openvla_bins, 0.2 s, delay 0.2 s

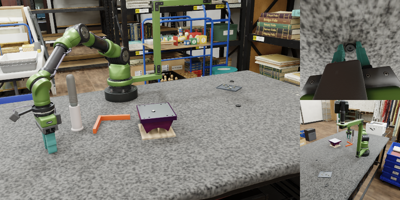R -336 158 943, 5 94 34, 56 26 -79, 30. Camera 467, -4 -94 -34

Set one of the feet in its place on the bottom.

128 128 128 128 128 128 70
